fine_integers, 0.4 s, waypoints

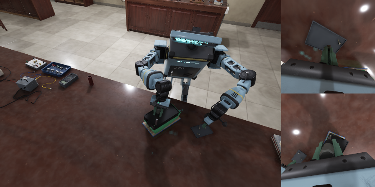R 682 -220 260, 20 -5 -98, -21 -98 0, 29. L 601 146 68, 1 -15 -99, 66 -74 12, 4. Base. Camera 1240 -264 1009, -69 -9 -72, -14 99 1
68240,-21958,25981,30834,-3338,3262,2899,60128,14592,6802,28069,10520,-706,354,0,0,0

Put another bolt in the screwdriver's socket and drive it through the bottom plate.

66091,-16324,27813,31031,-2373,3142,1901,59282,14202,8108,27015,3609,-611,8,-9,6,0
